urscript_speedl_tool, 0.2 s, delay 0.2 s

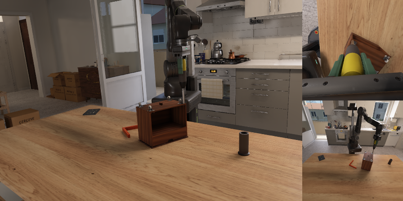R 142 155 1245, -1 100 0, -47 0 -88, 38. Base. Camera 503, -2 23 97, 100 7 0

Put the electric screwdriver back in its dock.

speedl(in_tool([0.001, -0.001, -0.008, 0.03, 0.01, -0.11]), a=5)
rq_move(191)
set_base([0.000, 0.000, 0.00])
